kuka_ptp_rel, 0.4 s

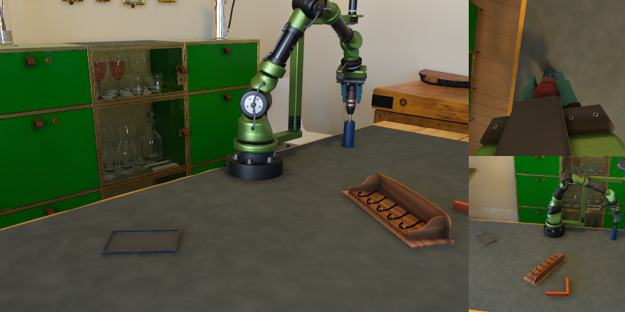R joints -35 25 58 104 -30 50 -27, 26 464 177, -14 35 -93, 93 37 0, 39. Camera 920 -933 443, -71 65 -29, 68 74 0

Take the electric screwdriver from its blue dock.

PTP_REL {A1 3.30, A2 -4.02, A3 1.91, A4 -6.98, A5 1.96, A6 11.71, A7 -4.93}
GRIP(28.6)
